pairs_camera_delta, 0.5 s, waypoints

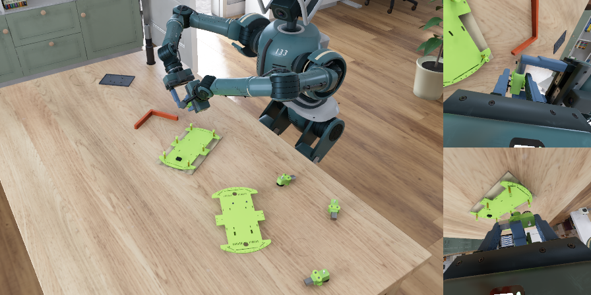R -129 -178 1676, 39 92 -3, 83 -34 43, 68. L -126 -169 1677, -39 20 90, -39 -92 4, 32. Base. Camera 1017, 0 -79 -61

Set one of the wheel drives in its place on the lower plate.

R: position x=+0 y=+0 z=+0 rotation rx=-0.1 ry=-0.3 rz=+0.4 grip=+20 | L: position x=+0 y=-1 z=+0 rotation rx=+0.4 ry=+0.1 rz=+0.0 grip=-32 | base forward=+0 left=+0 turn_left=+0.0
